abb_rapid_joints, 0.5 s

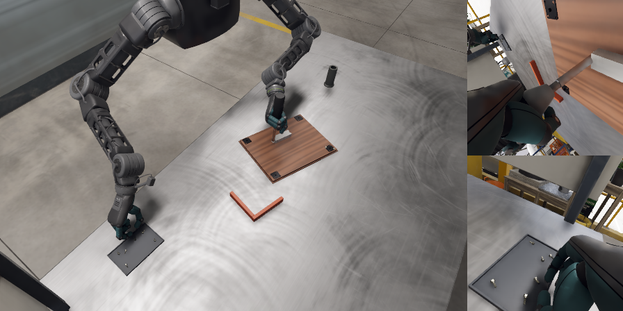R joints -31 46 27 100 19 -62 83, 374 -669 17, 25 5 -97, 19 -98 0, 6, tips 17 32 106, 18 62 108, 6 44 74, -10 40 66. L joints 42 29 -78 113 -5 -42 -39, 508 -67 129, 97 -9 -24, 16 94 31, 0, tips 37 -65 102, 19 -34 72, 5 -34 72, -9 -30 68. Torso joints 331. Base. Camera 936 -801 962, -45 47 -76, 72 69 0
T_ROB_R: MoveAbsJ [-31.2,46.1,26.9,100.2,18.6,-61.9,83.1], vmax, fine, tool0;
T_ROB_R: g_MoveTo 6.1;
T_ROB_R: Set_thumb [17.4,31.7,106.4];
T_ROB_R: Set_index [18.3,62.0,108.4];
T_ROB_R: Set_middle [6.2,43.6,74.1];
T_ROB_R: Set_ring [-9.9,40.0,66.2];
T_ROB_L: MoveAbsJ [42.0,29.4,-78.2,112.8,-4.7,-42.2,-38.5], vmax, fine, tool0;
T_ROB_L: g_MoveTo 0.0;
T_ROB_L: Set_thumb [36.9,-64.7,102.3];
T_ROB_L: Set_index [19.5,-34.4,72.5];
T_ROB_L: Set_middle [5.3,-34.2,71.8];
T_ROB_L: Set_ring [-8.9,-29.7,68.0];
Set_torso [331.4];
Set_base [0.0,0.0,0.0];

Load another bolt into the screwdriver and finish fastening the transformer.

T_ROB_R: MoveAbsJ [-31.1,46.1,26.8,100.2,18.6,-61.9,83.1], vmax, fine, tool0;
T_ROB_R: g_MoveTo 6.3;
T_ROB_R: Set_thumb [17.5,31.8,106.5];
T_ROB_R: Set_index [18.3,62.1,108.3];
T_ROB_R: Set_middle [6.2,43.6,74.2];
T_ROB_R: Set_ring [-9.9,40.5,65.6];
T_ROB_L: MoveAbsJ [42.1,29.4,-78.2,112.2,-4.7,-41.7,-38.7], vmax, fine, tool0;
T_ROB_L: Set_thumb [34.1,-74.7,95.9];
T_ROB_L: Set_index [21.5,-43.4,55.4];
T_ROB_L: Set_middle [6.3,-44.2,52.8];
T_ROB_L: Set_ring [-9.3,-41.7,47.5];
